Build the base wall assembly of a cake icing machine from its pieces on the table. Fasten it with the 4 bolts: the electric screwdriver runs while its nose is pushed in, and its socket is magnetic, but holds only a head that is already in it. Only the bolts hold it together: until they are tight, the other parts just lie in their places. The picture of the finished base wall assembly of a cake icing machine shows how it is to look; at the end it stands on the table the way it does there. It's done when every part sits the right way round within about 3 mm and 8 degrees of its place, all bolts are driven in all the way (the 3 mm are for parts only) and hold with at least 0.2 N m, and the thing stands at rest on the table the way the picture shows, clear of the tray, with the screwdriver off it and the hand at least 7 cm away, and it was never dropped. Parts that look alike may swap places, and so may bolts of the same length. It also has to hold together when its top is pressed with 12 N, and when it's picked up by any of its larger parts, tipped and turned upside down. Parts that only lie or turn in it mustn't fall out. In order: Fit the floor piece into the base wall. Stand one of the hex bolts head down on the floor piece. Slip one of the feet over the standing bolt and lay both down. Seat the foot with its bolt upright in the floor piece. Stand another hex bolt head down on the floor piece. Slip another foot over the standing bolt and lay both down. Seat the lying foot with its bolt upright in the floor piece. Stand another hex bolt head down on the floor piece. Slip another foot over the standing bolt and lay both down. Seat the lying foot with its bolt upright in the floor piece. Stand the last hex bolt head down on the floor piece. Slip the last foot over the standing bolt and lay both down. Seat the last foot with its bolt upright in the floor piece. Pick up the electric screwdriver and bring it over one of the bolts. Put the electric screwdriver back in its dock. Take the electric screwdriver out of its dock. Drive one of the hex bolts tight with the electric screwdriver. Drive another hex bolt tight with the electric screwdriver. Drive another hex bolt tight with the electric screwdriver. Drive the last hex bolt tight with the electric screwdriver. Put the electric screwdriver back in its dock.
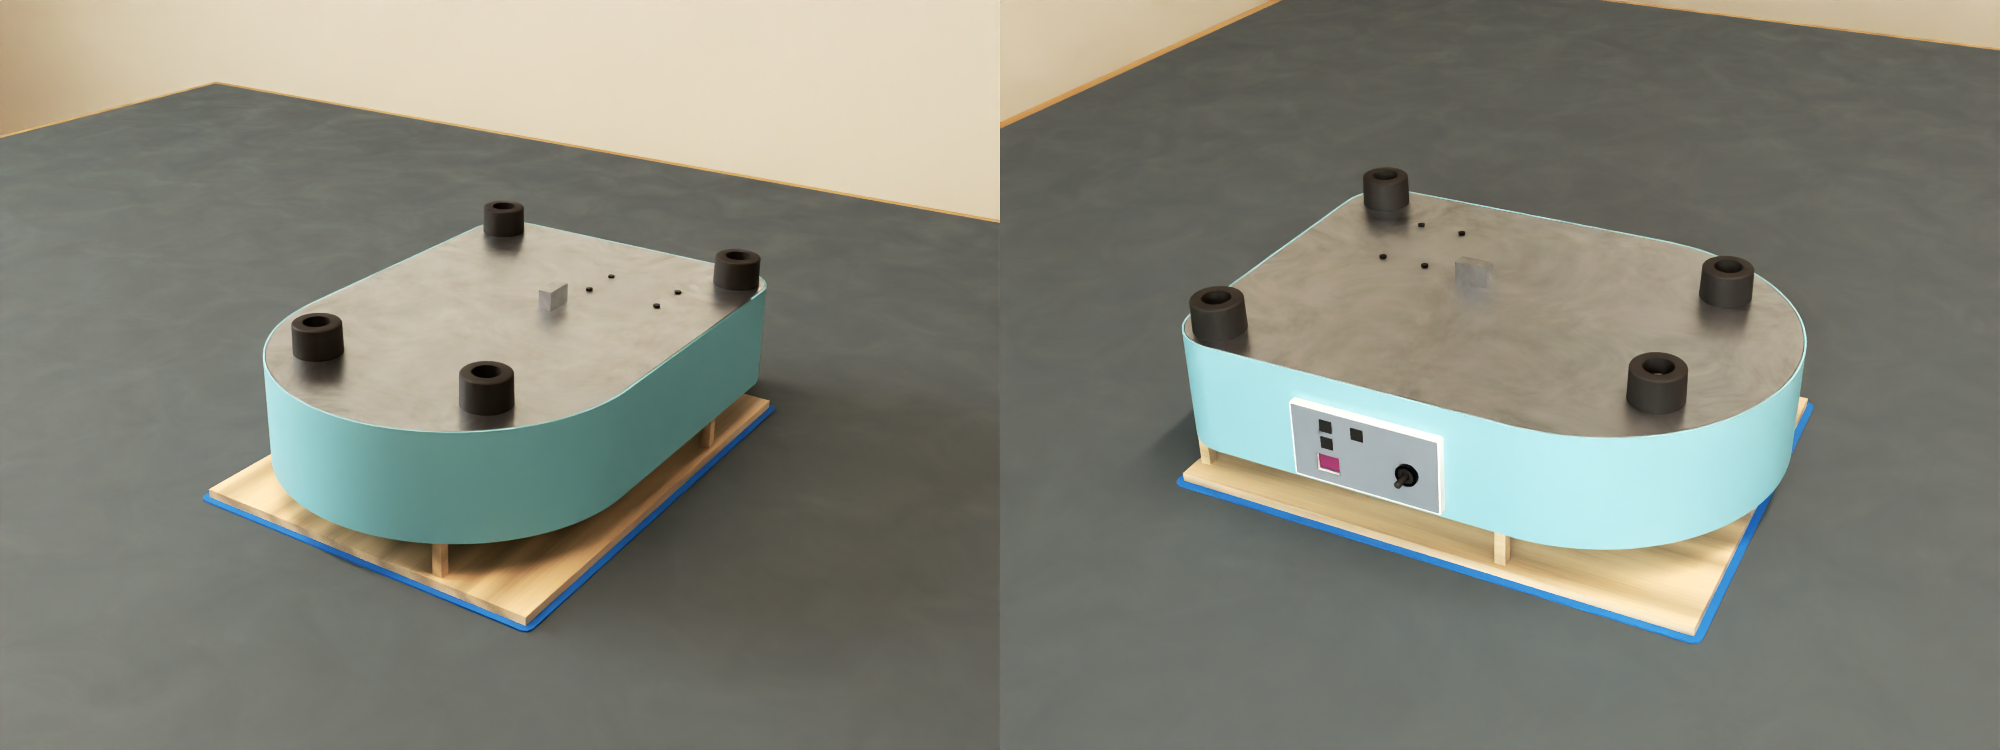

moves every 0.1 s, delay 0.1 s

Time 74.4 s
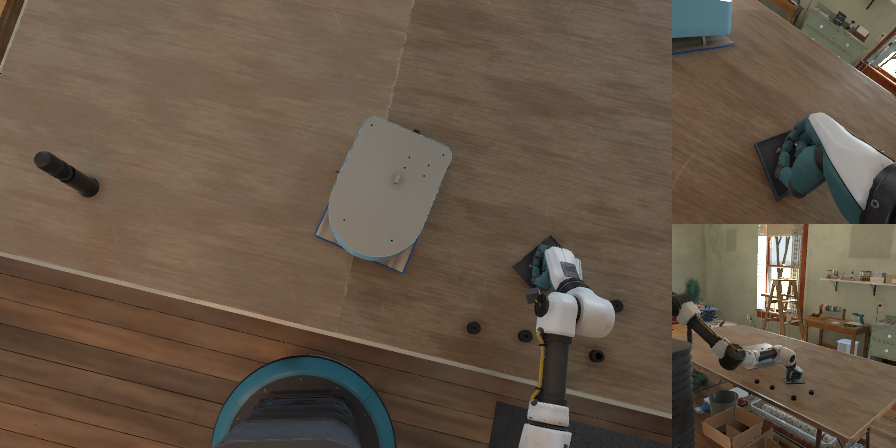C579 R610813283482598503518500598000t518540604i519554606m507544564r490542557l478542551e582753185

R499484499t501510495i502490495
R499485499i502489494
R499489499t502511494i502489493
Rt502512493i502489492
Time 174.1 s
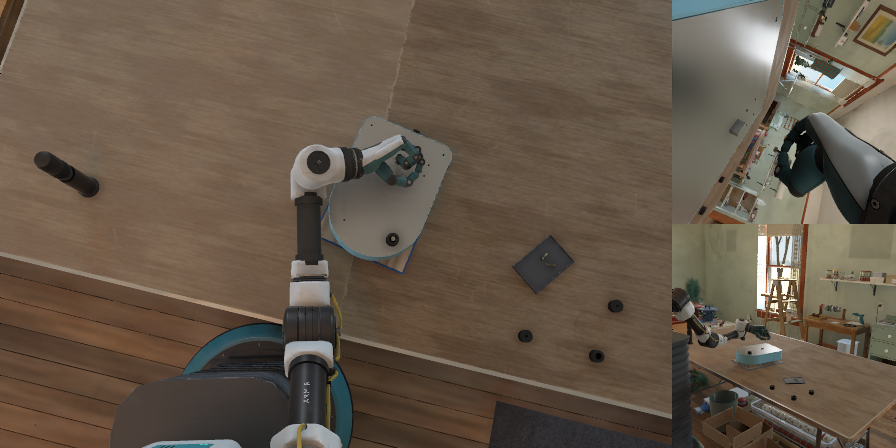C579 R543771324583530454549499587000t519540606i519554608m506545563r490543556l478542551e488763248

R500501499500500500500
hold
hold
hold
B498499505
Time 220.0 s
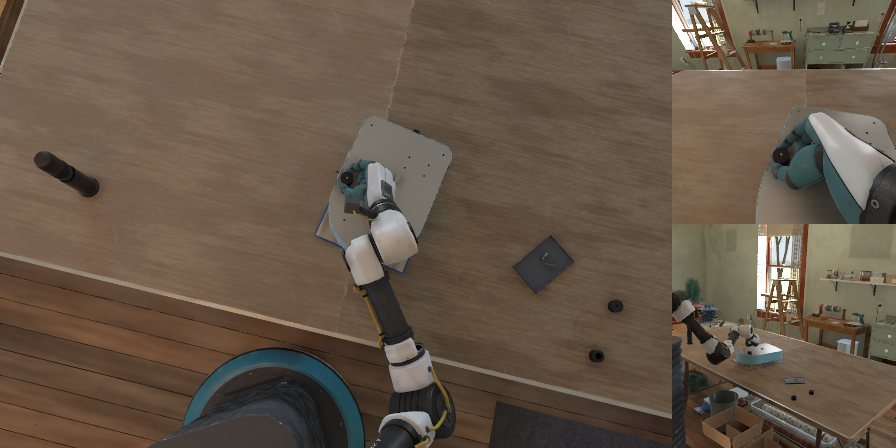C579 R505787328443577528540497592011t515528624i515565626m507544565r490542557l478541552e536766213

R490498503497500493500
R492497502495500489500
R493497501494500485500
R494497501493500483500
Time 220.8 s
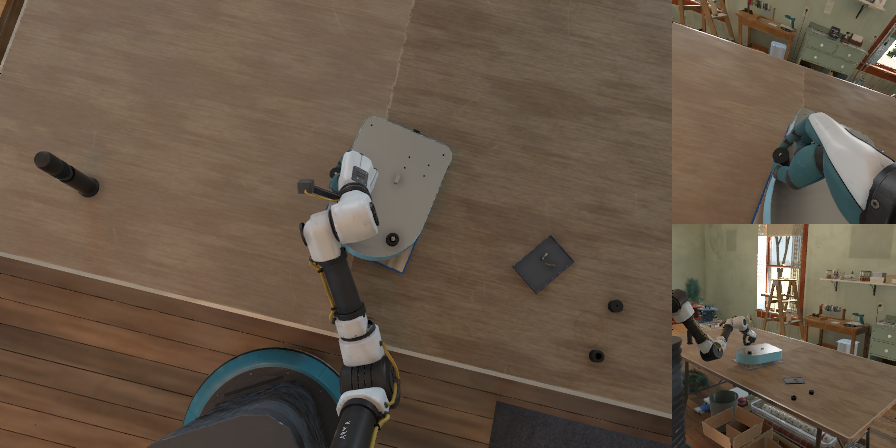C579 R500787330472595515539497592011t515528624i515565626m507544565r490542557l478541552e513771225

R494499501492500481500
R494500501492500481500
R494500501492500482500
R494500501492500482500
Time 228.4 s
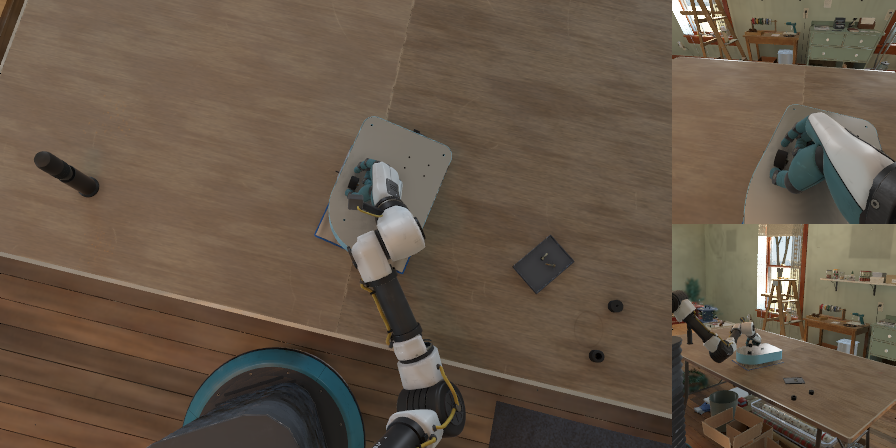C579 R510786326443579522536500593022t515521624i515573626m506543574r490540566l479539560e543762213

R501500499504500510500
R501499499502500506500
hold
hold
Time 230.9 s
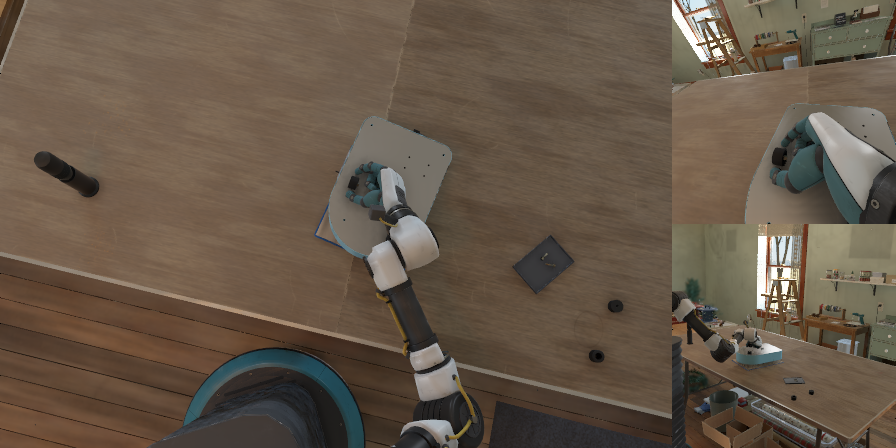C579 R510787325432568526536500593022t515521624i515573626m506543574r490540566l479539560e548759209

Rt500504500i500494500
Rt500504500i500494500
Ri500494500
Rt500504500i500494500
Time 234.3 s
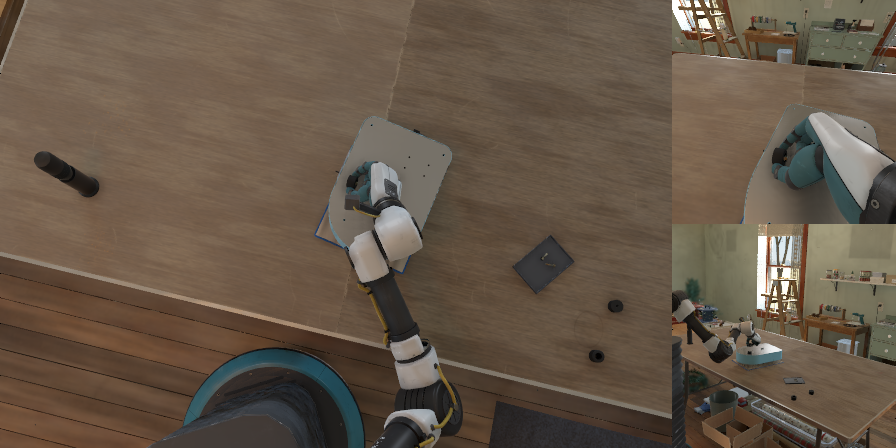C579 R509786325451585519536500593011t515528624i515564625m507545563r490543557l478542551e540763214

R494496501493500481500
R493497501493500481500
R493497501493500481500
R493497501493500482500
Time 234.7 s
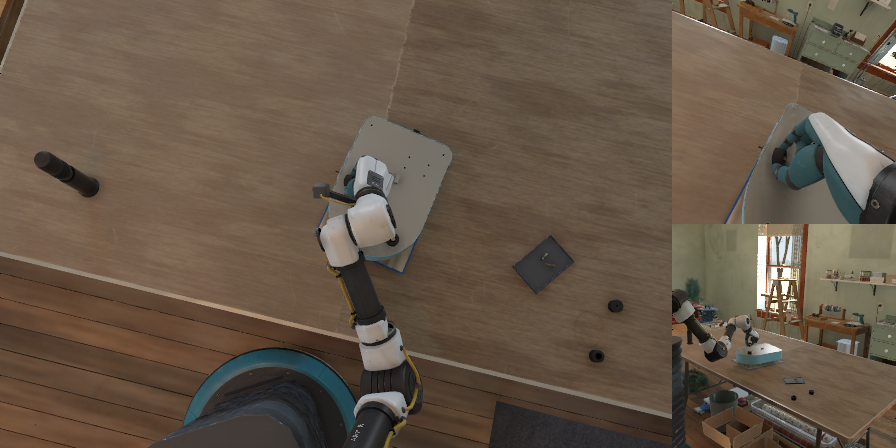C579 R508785326474596511536499593011t515528624i515563625m507545563r489543556l478542551e525768222

R493497501493500481500
R493498501493500481500
R493498501493500481500
R493498501493500481500
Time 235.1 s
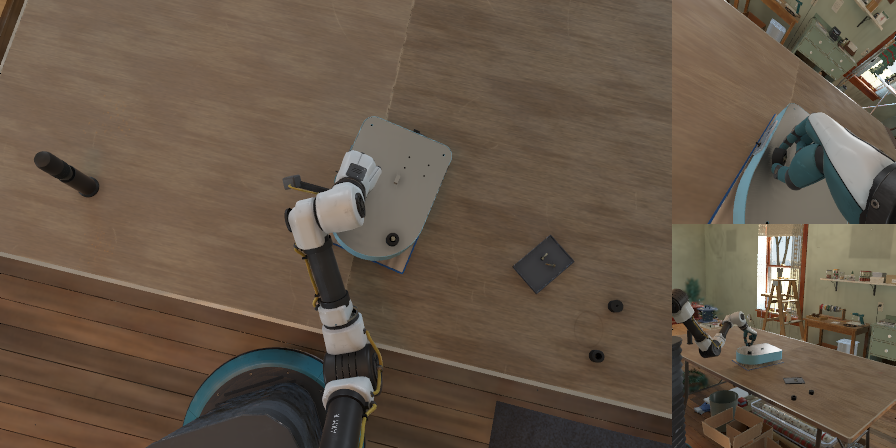C579 R506785326499600501536500593011t515528624i515563625m507545563r489543556l478542551e507770230

R493497501493500481500
R494495500493500481500
R496493500493500481500
R496492500493500482500
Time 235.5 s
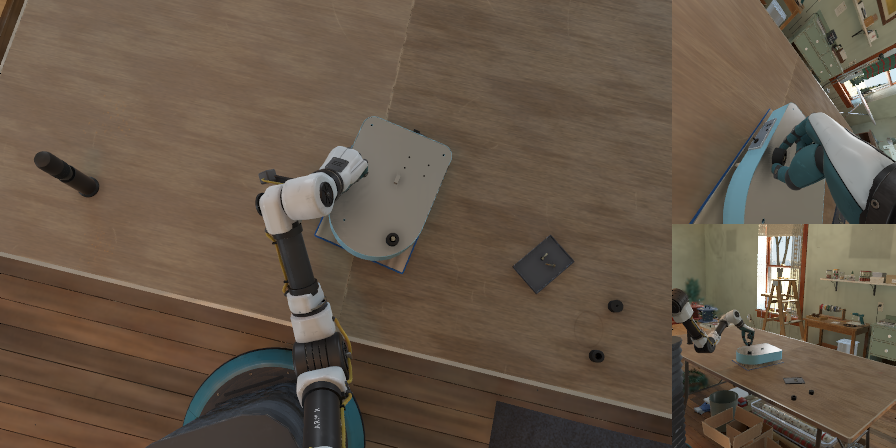C579 R505784327525596491536500593009t515529624i515562625m507545563r490543556l478542551e493768235

R496492501493500482500
R496492500493500481500
R496492500493500481500
R496492500493500482500
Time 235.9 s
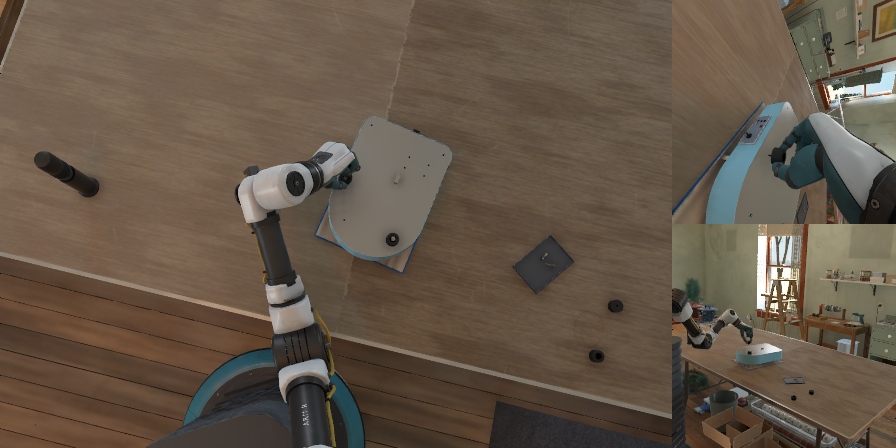C579 R505782327545587483536500593006t515531624i516560625m507545563r489543556l478542551e484764238

R498493501494500485500
R506495502496500489500
R515497503498499493500
R521497505499498497500
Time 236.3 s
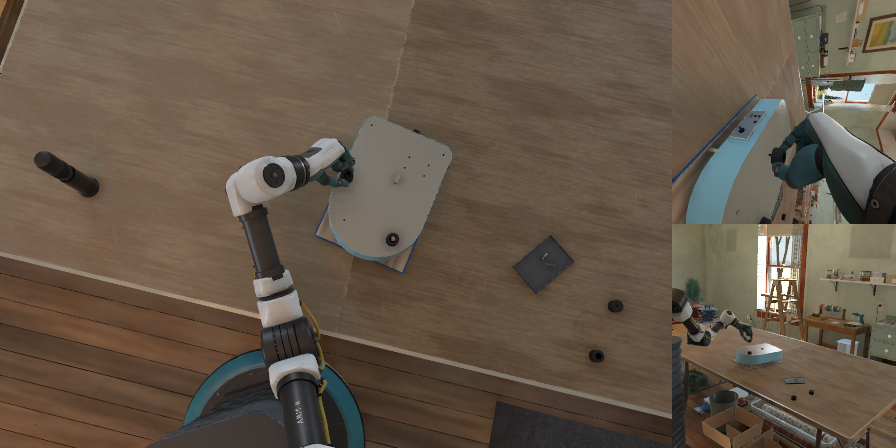C579 R506779327562574476536501593006t515531624i516560625m507545563r489543556l478542551e479761241

R523498505
R523498505500498500500
R522498505
R522498505501498500500
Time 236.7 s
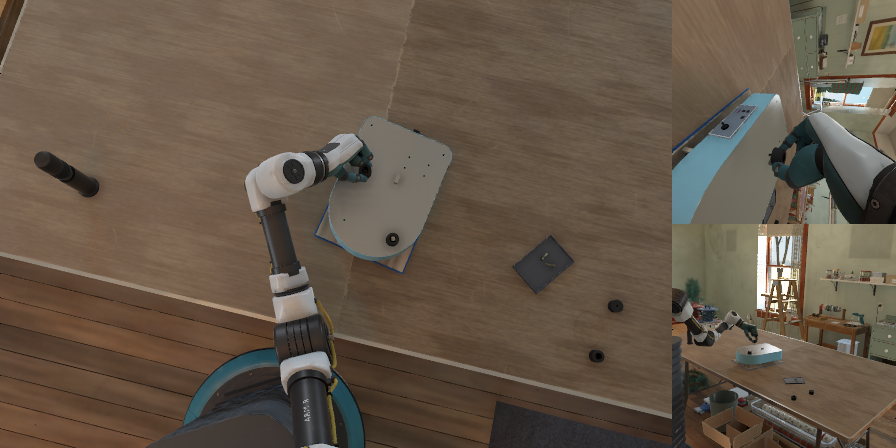C579 R516779330565572476533501594006t515531624i516560625m507545563r489543556l478542551e485761242

R522497505501498500500
R522498505
R523497505500498500500
R523498505500498500500
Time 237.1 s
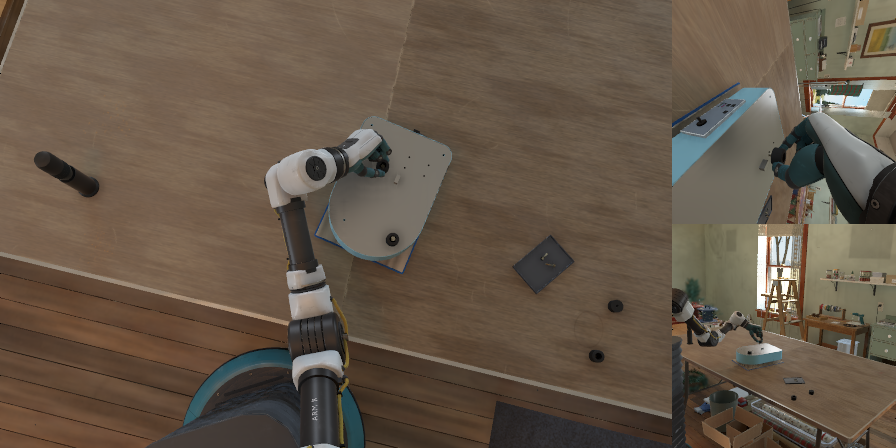C579 R524779332565572478532500595006t515531624i516560625m507545563r489543556l478542551e491760243

R523498505500498500500
R523498505500498500500
R523497505
R522497505501498500500
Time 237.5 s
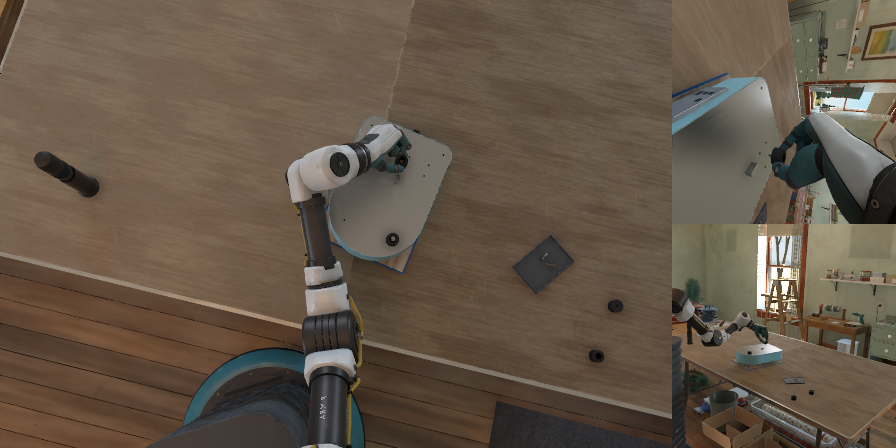C579 R535779335566572480529501596006t515531624i516560625m507545563r489543556l478542551e498759245

R522497505
R521498505500498500500
R521498506500498500500
R521498505500498500500
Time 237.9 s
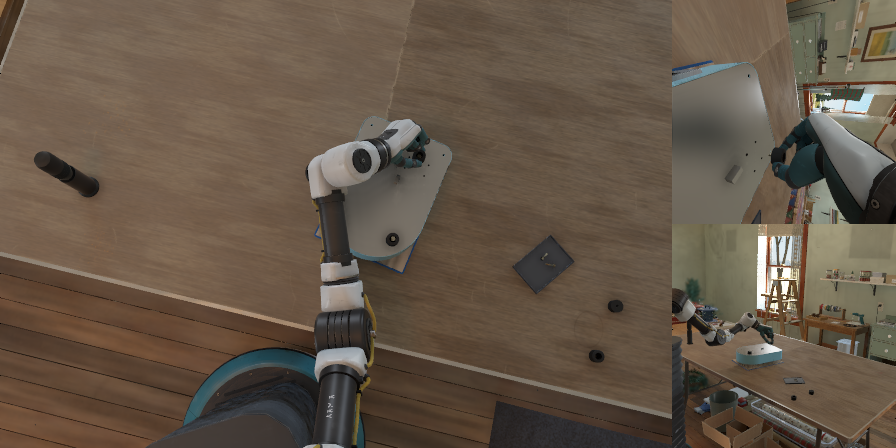C579 R544779338566573481526501596006t515531624i516560625m507545563r489543556l478542551e503757246

R521498505501498500500
R522498505
R521499504500498500500
R517503503
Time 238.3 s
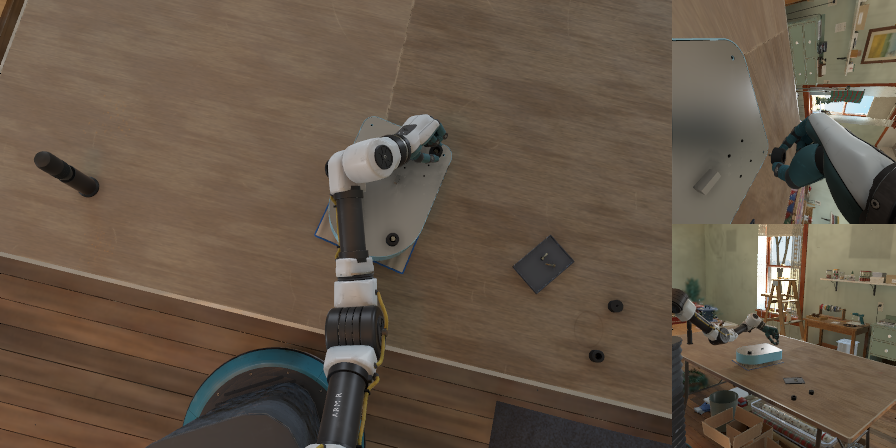C579 R551779340567573483525500597006t515531624i516560625m507545563r489543556l478542551e508755247

R510505501
R504503500
R501500499
hold
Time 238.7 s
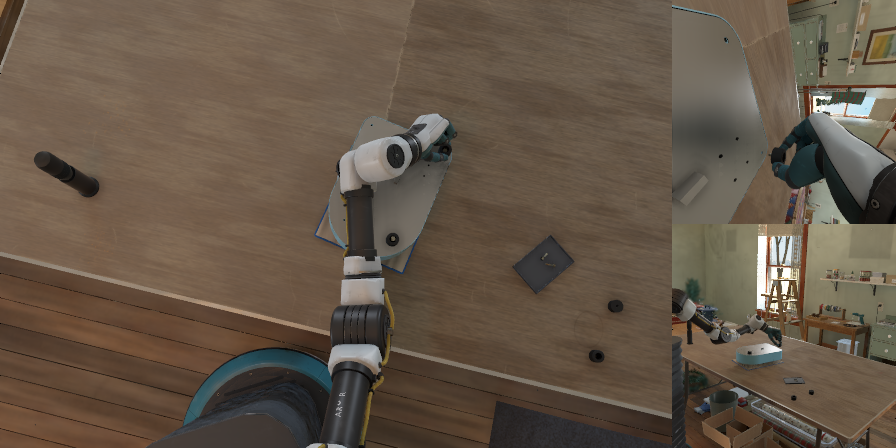C579 R557781342567573483523501597006t515531624i516560625m507545563r489543556l478542551e510753248

hold
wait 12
R500499499501500500500t501512497i502487496
R500503499502500502500t501510497i502490497
R500507499503500503500t500509498i501491498
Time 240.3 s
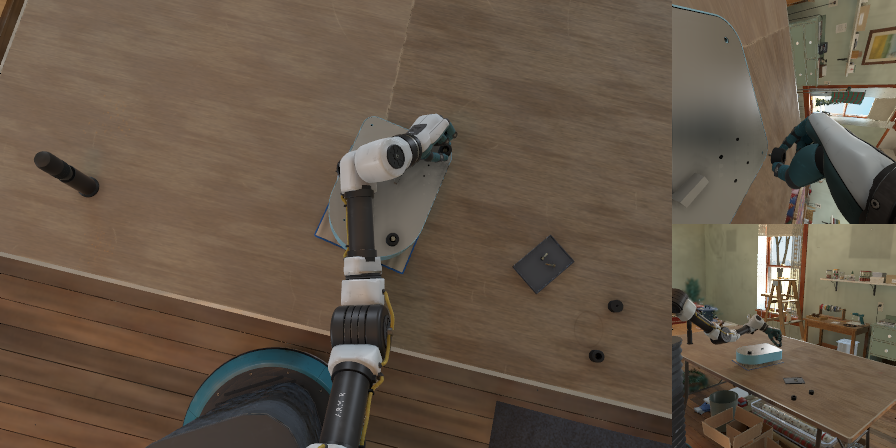C579 R557781342567573484523500597006t515531624i516560625m507545563r489543556l478542551e511754248

R500508499t500508498i501492498
R500507499t500507498i501492498
R500504498i501493497
R501501499t501506499i501493498
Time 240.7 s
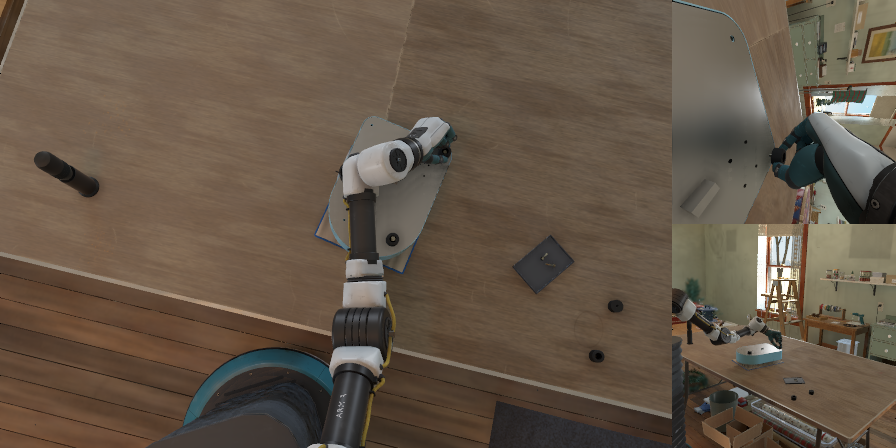C579 R557785342565575486523499597007t515530624i516560625m507545563r489543556l478542551e511754247

R502499499i501494498
R502498500501500500500
R501498499m500500501r500500501
Rl501500501
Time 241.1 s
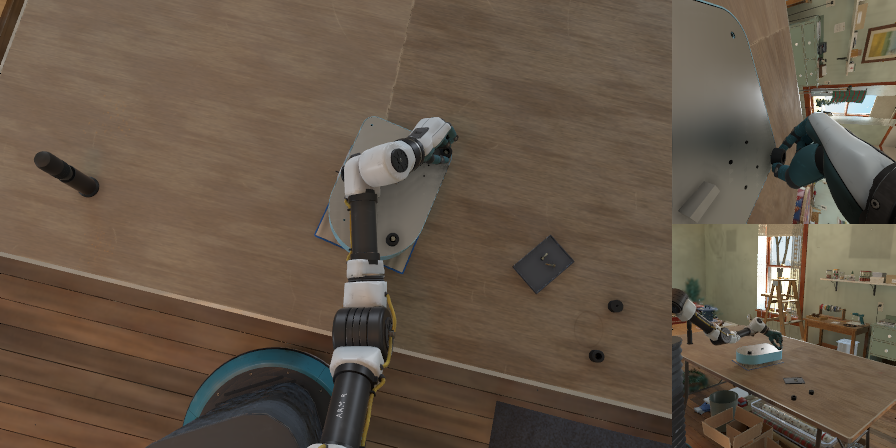C579 R558786342565575486523498597007t515530624i516560625m507545563r489543556l478542551e511754247

R499498498
R498498498
Rt501506498
R498498498
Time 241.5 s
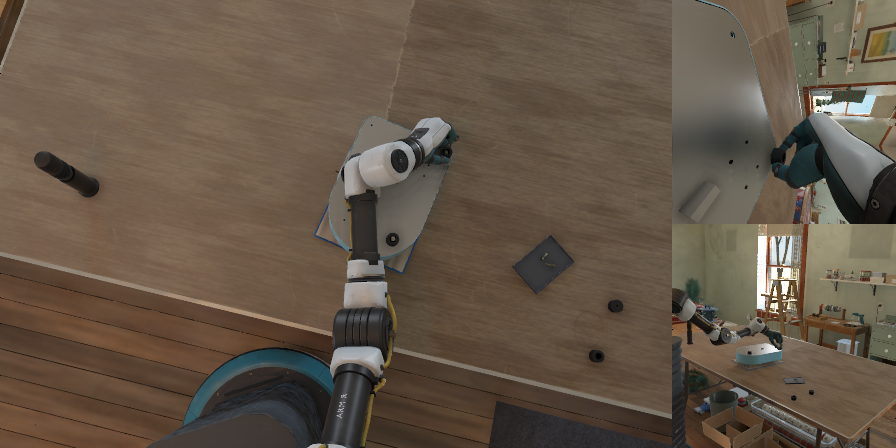C579 R558786342565575486523498597007t515530624i516560625m507545563r489543557l479542552e512754246

Ri501495498
Rm500500501
hold
hold
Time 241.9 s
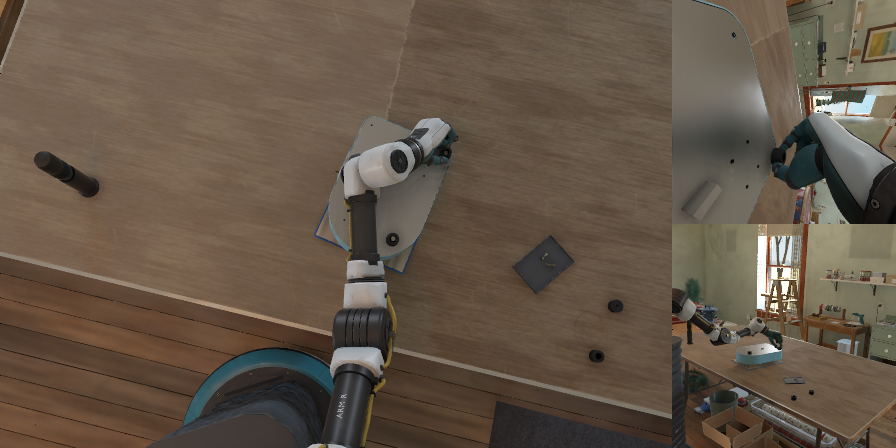C579 R558786342565575486523498597007t515530624i516560625m507545564r489543557l479542552e511755246

hold
hold
hold
hold
hold
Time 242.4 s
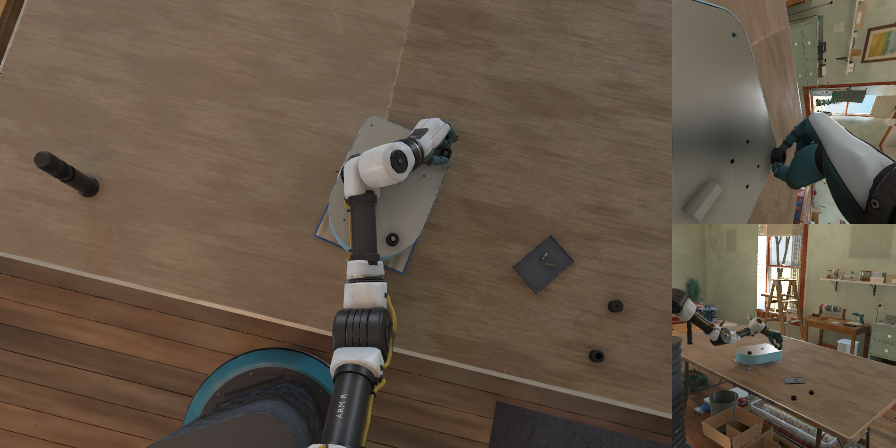C579 R558786342565575486523498597007t515530624i516561625m507545564r489543557l479542552e511755246

hold
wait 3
R499498499500500501500
R499498498501500503500
R499499498502500504500
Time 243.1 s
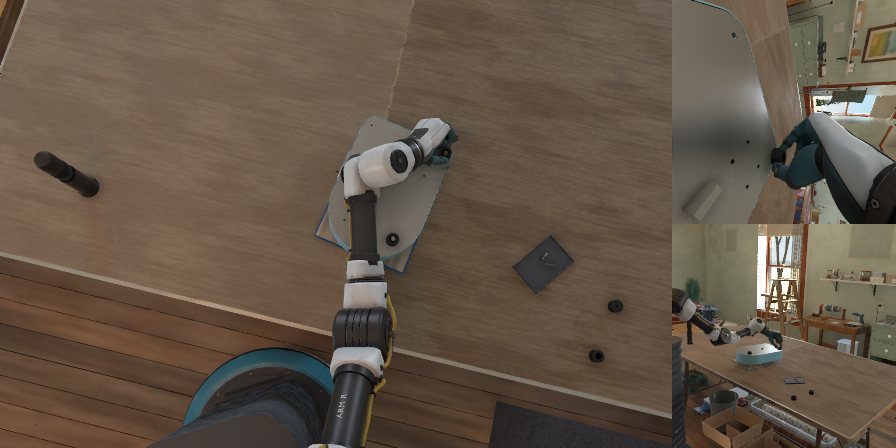C579 R557786342564575486523498597007t515530624i516561625m507545564r489543557l479542552e511755246

R499500498501500504500i501494499
R499497499500500499500t501505499
hold
R499497499
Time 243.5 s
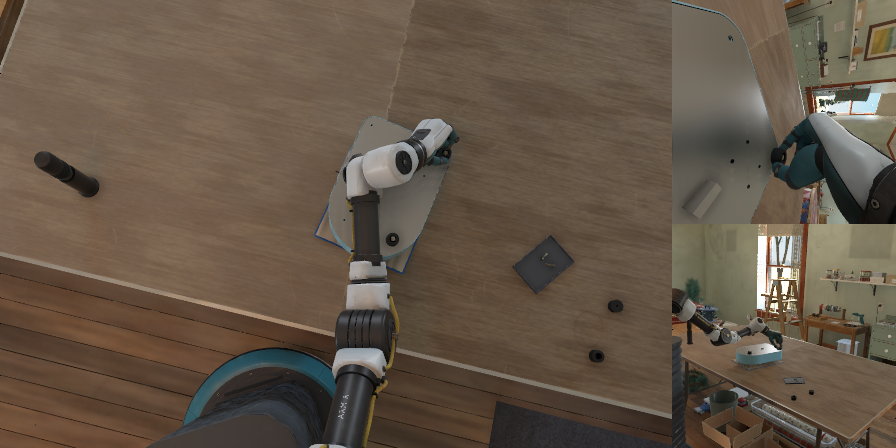C579 R557787342561578487523498597007t515530624i516561625m507545564r489543557l479542552e512755246

R499497498500500500500
hold
hold
R500498499
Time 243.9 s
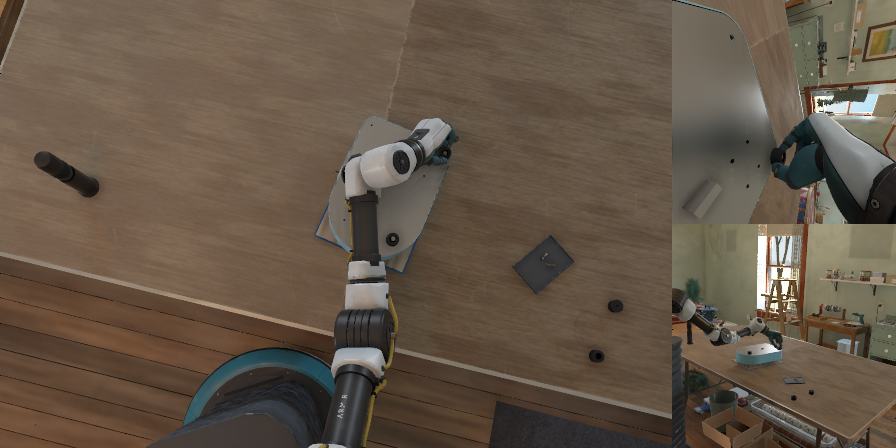C579 R557786342563577487523498597008t515530624i516560625m507545564r489543557l479542552e512755246

hold
R500499499
hold
R499499499
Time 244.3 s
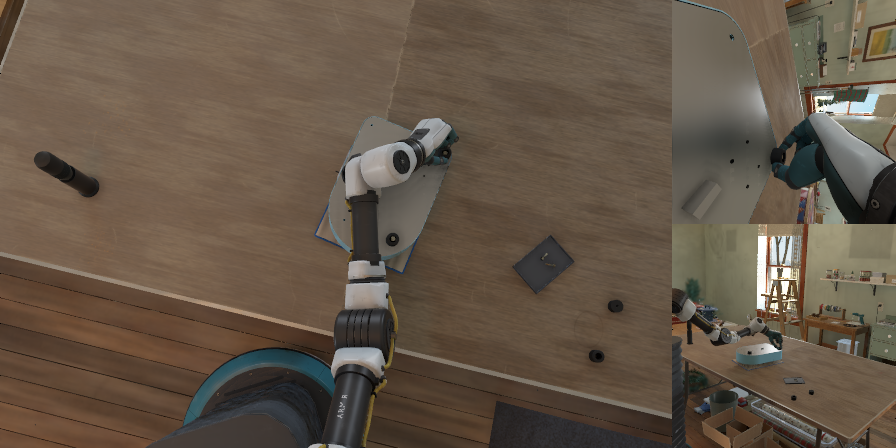C579 R557786342563577487523498597008t515530624i516560625m507545564r489543557l479542552e512755246

R499499499
R499500499
R500500498
R500500498
